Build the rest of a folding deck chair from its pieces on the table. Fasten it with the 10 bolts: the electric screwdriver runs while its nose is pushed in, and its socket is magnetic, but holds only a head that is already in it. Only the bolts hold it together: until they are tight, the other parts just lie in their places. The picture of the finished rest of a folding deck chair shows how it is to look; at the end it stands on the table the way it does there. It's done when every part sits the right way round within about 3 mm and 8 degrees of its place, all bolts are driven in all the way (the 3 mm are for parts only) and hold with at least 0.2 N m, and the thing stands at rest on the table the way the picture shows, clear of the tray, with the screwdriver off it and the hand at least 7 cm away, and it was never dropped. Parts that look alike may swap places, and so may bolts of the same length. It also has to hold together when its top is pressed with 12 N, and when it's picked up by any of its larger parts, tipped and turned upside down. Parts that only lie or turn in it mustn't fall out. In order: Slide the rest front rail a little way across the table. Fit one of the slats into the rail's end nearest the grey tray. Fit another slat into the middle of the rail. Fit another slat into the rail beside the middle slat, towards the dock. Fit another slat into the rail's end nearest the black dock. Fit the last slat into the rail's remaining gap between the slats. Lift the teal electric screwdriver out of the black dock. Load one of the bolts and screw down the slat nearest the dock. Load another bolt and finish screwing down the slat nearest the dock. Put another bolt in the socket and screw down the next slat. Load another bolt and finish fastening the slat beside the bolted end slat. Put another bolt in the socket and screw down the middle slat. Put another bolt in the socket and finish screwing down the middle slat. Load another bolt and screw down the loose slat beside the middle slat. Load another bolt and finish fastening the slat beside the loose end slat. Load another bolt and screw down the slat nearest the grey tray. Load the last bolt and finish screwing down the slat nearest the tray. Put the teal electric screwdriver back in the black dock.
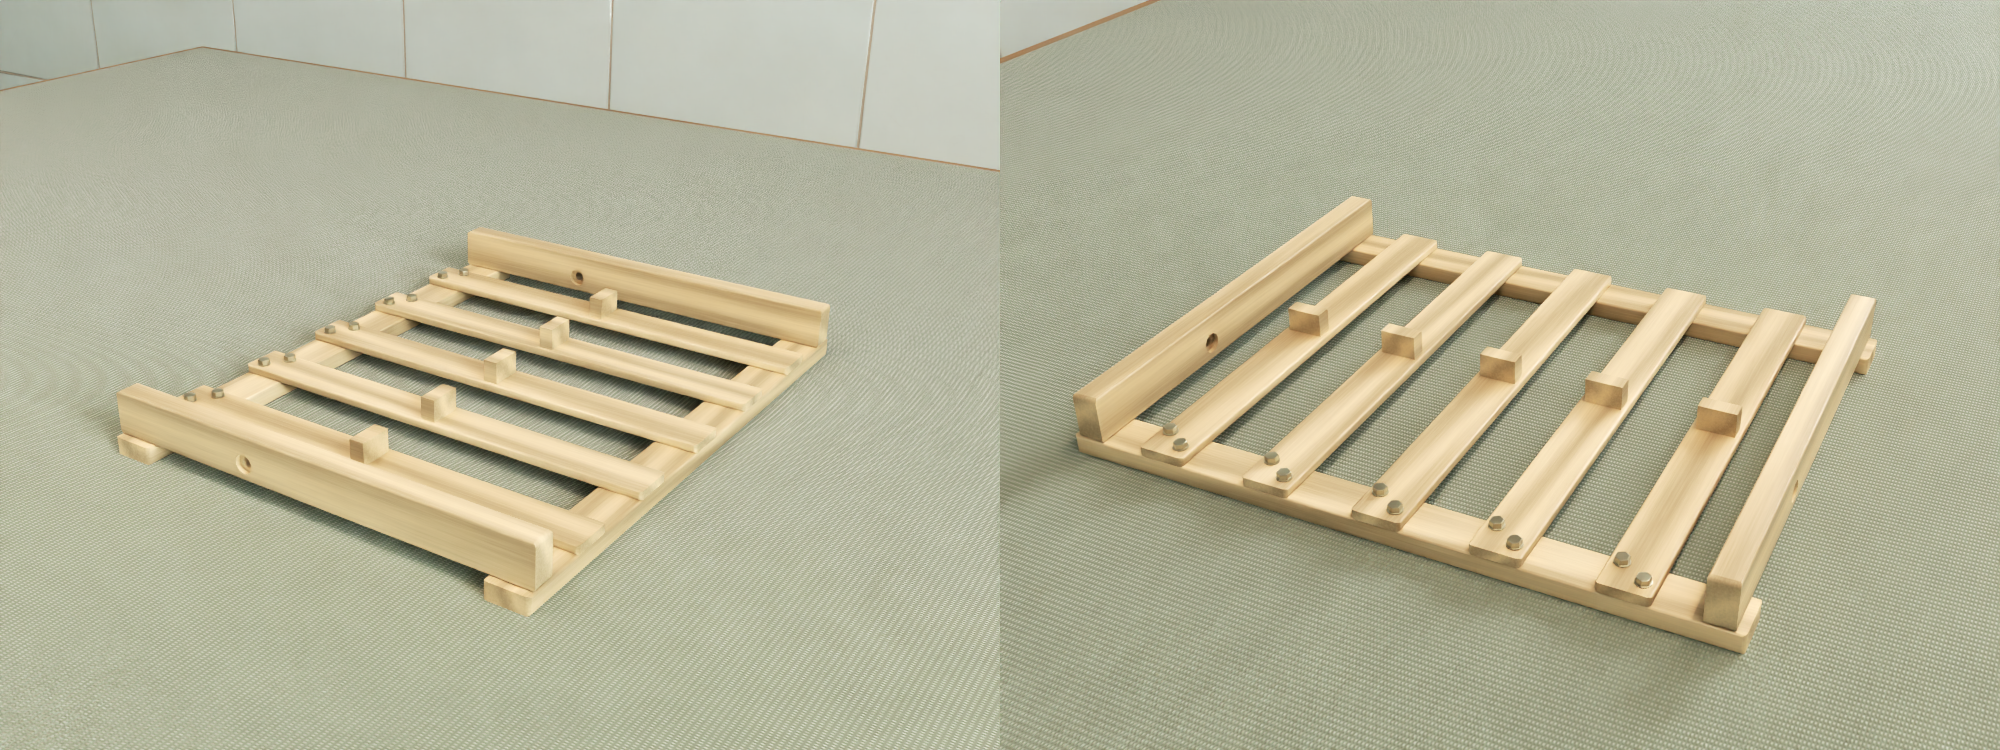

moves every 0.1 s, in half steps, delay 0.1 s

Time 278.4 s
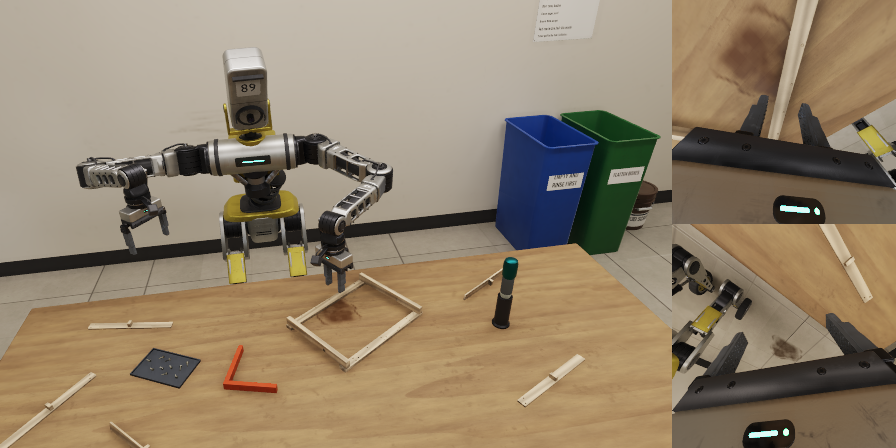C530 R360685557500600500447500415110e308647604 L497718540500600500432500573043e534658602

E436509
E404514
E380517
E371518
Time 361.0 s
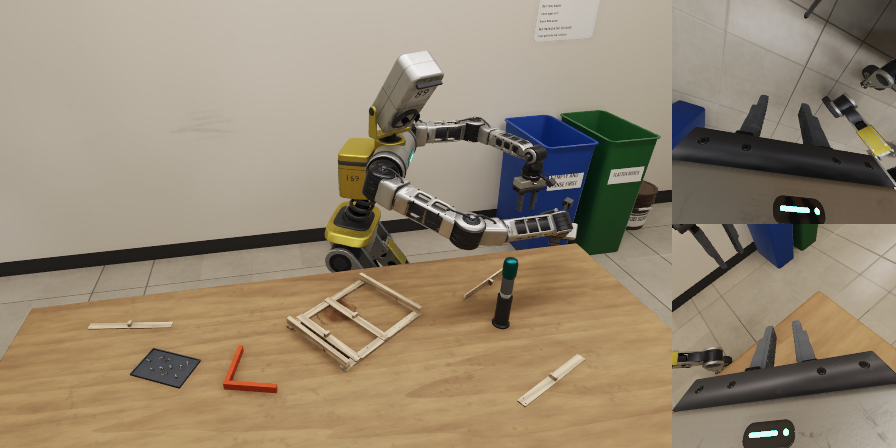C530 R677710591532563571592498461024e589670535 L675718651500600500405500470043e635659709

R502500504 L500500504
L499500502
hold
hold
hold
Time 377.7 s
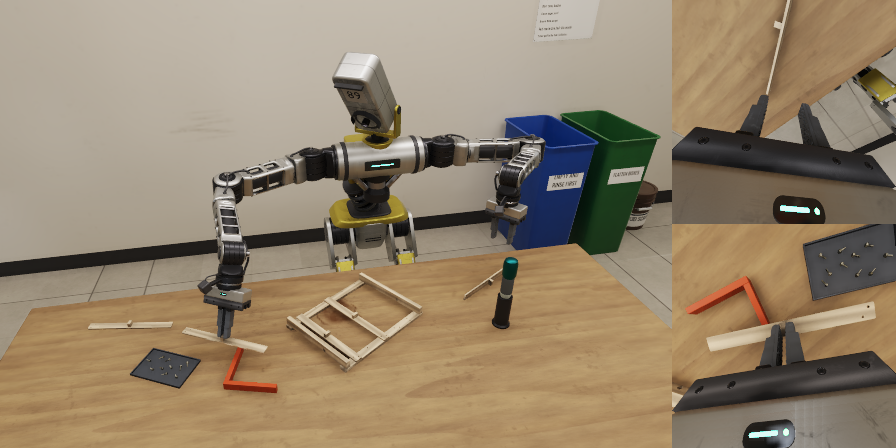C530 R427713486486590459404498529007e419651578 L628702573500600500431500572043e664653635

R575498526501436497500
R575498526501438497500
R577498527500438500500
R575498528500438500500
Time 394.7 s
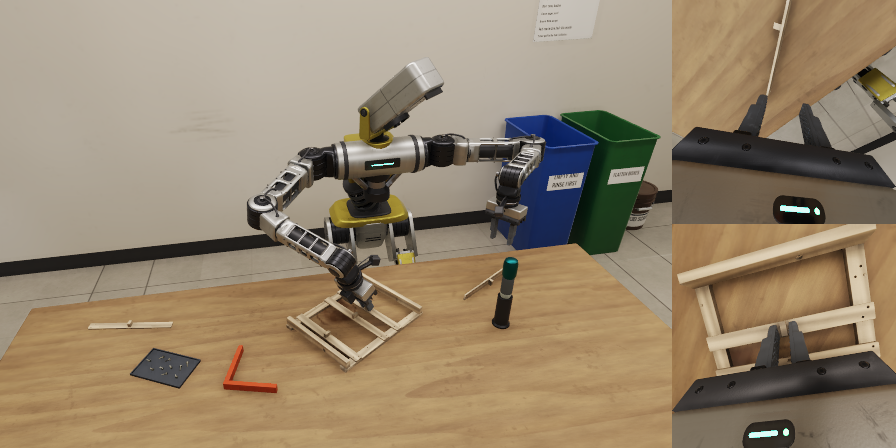C530 R520725525533590528568498427024e447659553 L627703572499600501433499574046e664652635

L489516476514538517500
L488514479516546523493
L488514479517552528500
L488514479516554530500
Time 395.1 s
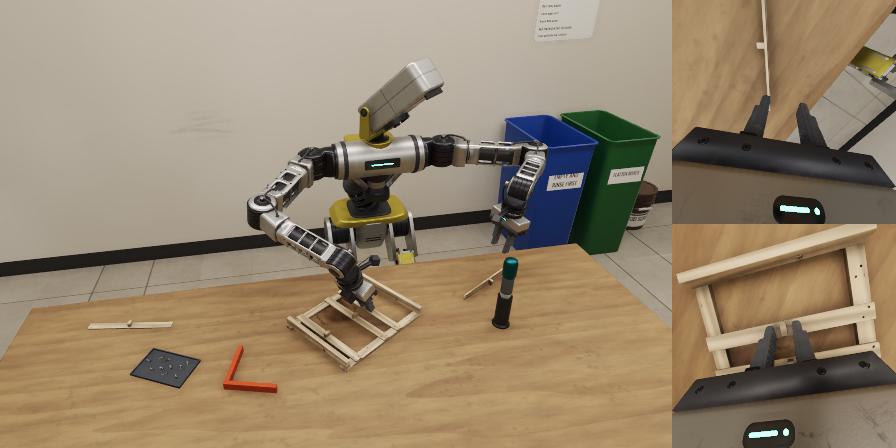C530 R520725525533590528568498427024e447660553 L625706568488598514458482589038e663654626

L489512480513552533500
R500492500 L488512482512550534496
R502474499 L489512480509550537500
R491456502498500501500 L488512479505550539500
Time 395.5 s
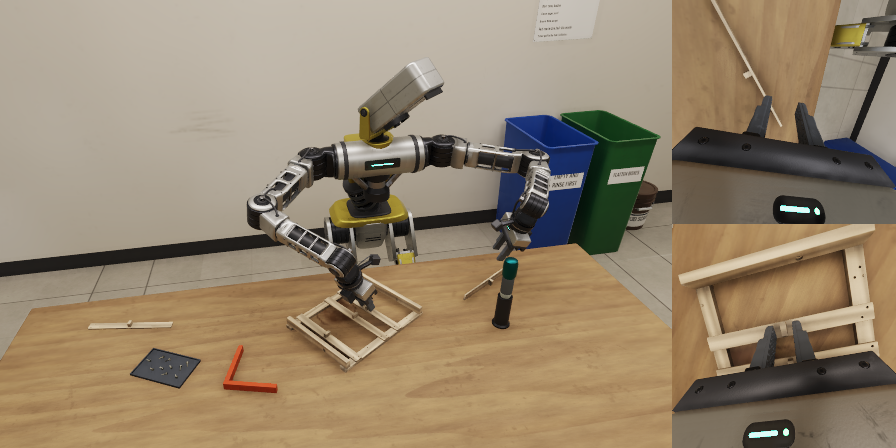C530 R520724525533590528568498426024e447659553 L623709564475592530496468595034e661657615

R470440511495500504500 L488512479504548540500
R445442521493500508500 L488510479504546543497
R419460533488500514500 L488510479502544544500
R404478540485500520500 L488510479502540547500e470514450
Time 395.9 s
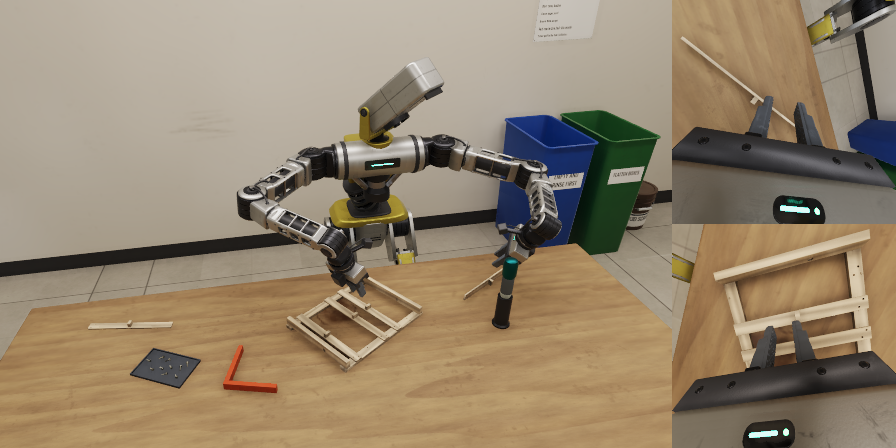C530 R512712528529593524568498427024e440654557 L620712558460578547544472585031e656662605

R397482541482500522500e427474563 L488510479499538550500e465502446
R396480542482500522500 L493510478496534547496
R396476542481500521500 L492518481495528539500e459508451
R397480541483500521500 L493530485498518527500e464506457
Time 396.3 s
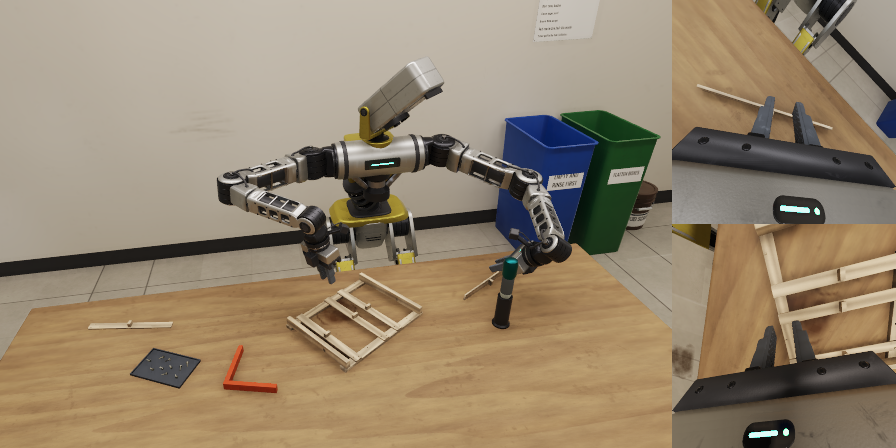C530 R489707537514598510568498427024e424648570 L618714554449562559572493569027e648665593

R401478536485500520500 L497532490499508511500
R414482533488500514500 L499528496
R434486527495500509500
R458492518
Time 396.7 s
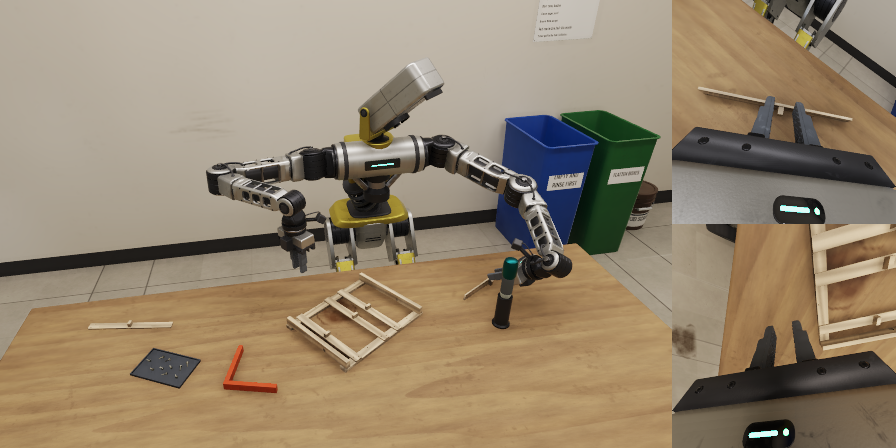C530 R469703545503600499568498427024e413649589 L617720552448558562576500565027e642667587

R481496508
hold
hold
hold
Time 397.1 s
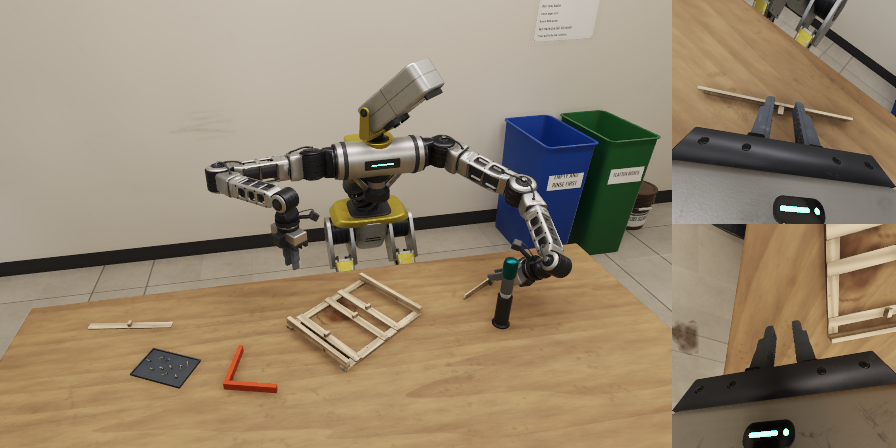C530 R466702546501600500568499427024e410650594 L617720552448559562576500565027e642667587

hold
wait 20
L500506500
L500520500
L500528500
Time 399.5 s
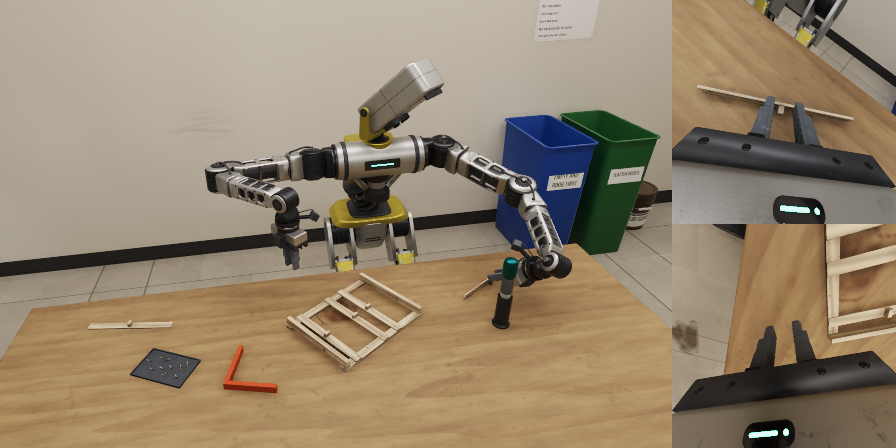C530 R466702546501600500568499427024e410650594 L617721552448559562576500565027e642667587

L497530500
L497526500
L500516500
L500508500
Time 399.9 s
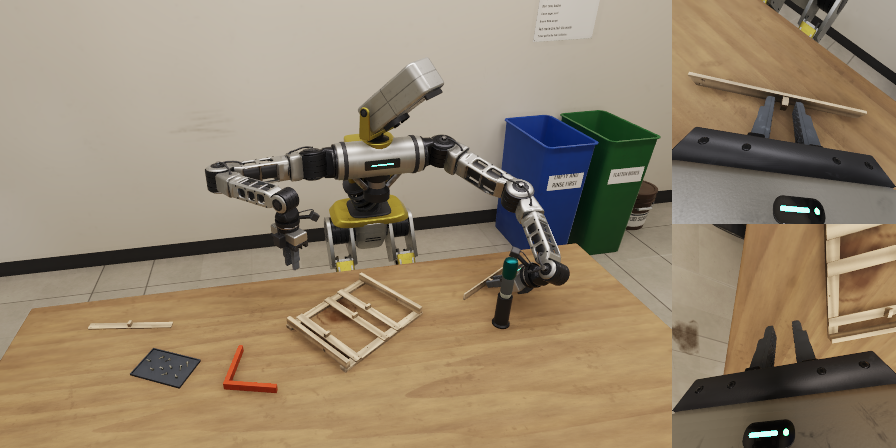C530 R466702546501600500568499427024e410650594 L617727552448558562576500565027e640670586

hold
hold
L500500500500500500473
hold
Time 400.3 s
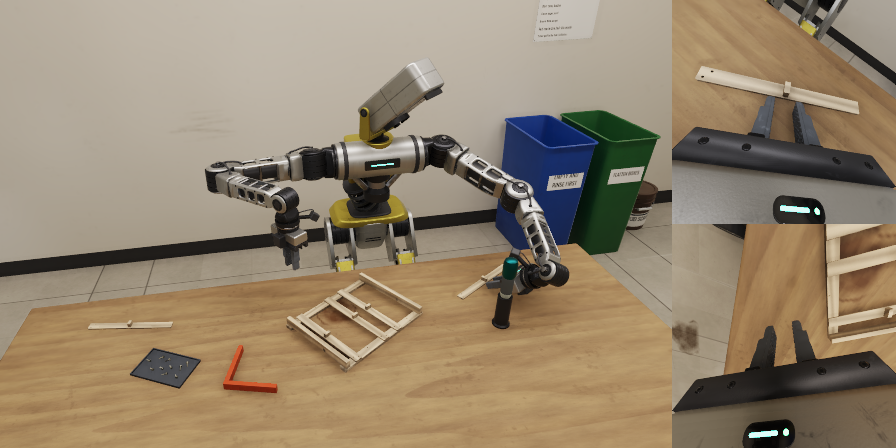C530 R466702546501600500568499427024e410650594 L617728552448559562576500565026e639671586

hold
hold
L500498500
L500484500
L501464502
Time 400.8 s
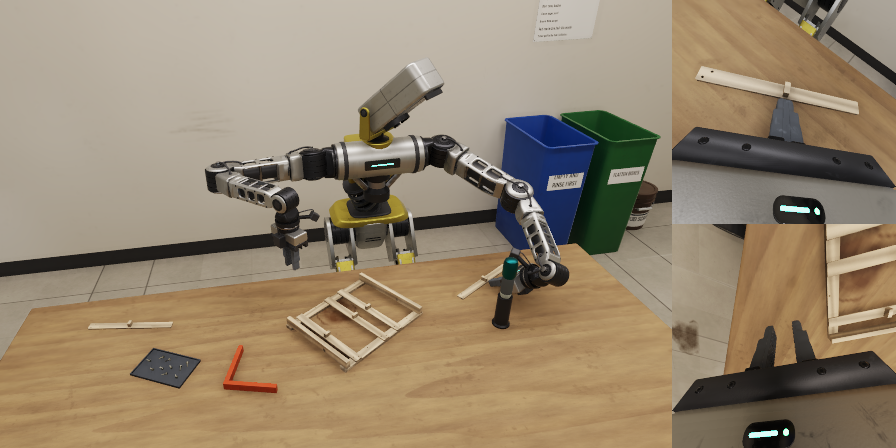C530 R466702546501600500568499427024e410650594 L617728552448559562576500565000e639671586

L503440510
L507424525
L515424552
L523434577e565460581
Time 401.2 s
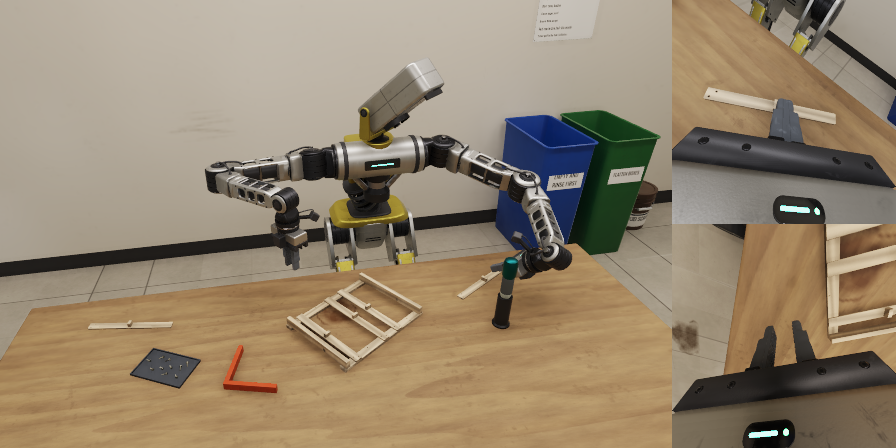C530 R466702546501600500568499427024e410650594 L618714556448559562576500565000e646665591

L526444587
L523452584
L518462568
L513474546
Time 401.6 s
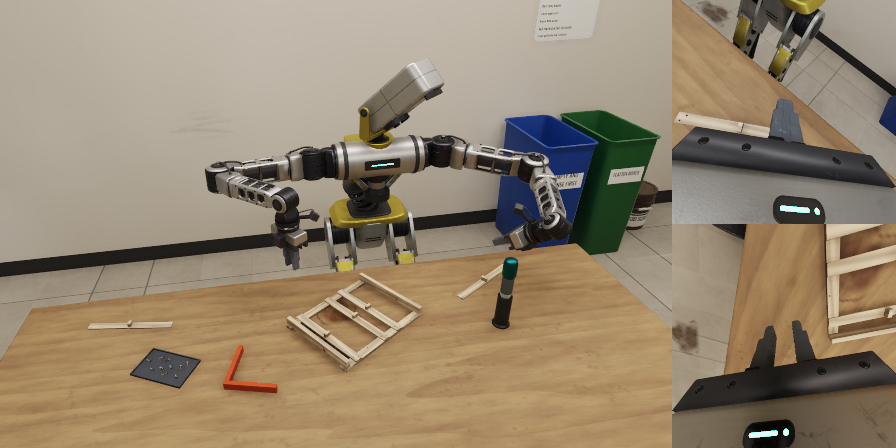C530 R466702546501600500568499427024e410650594 L623702574448559561576500565000e658658609

L509486524
hold
hold
hold
hold
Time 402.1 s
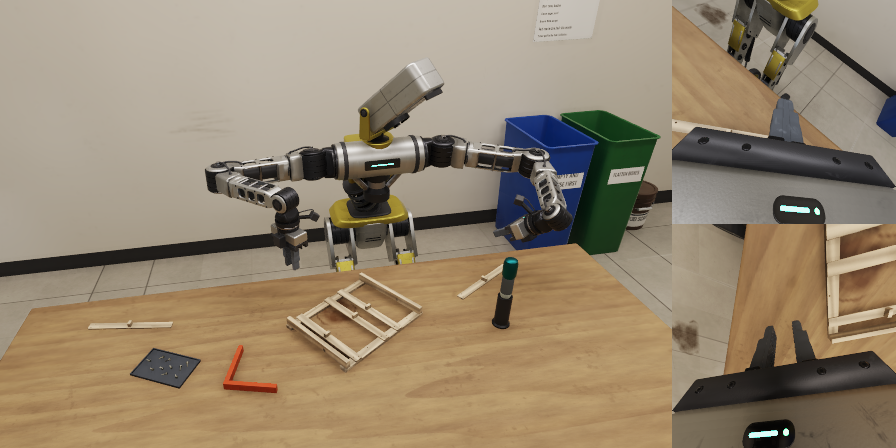C530 R466702546501600500568499427024e410650594 L624699578448559562576500565000e661656615

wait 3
L498500501
hold
L500500500
hold
hold
